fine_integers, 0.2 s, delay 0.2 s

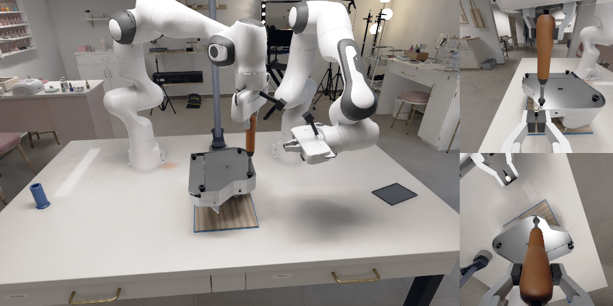R 481 92 371, 1 1 -100, 86 -50 0, 35. L 499 211 286, 0 -99 -11, -100 0 0, 2. Camera 1289 -27 695, -88 6 -47, 7 100 -2
48146,9165,37068,-27162,-15621,-205,3463,49886,21100,28557,12902,-12918,11525,222

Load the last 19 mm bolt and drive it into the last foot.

48139,9152,36714,-27145,-15613,-236,2484,49871,21092,28554,12904,-12912,11521,471
